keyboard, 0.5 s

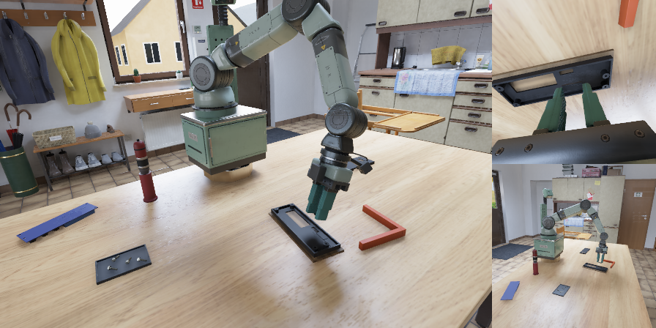R 151 365 574, -31 94 -17, 37 -5 -93, 28. Camera 1195, -2 37 93, 100 6 0

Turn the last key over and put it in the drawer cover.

> a7 f20 w3 x3
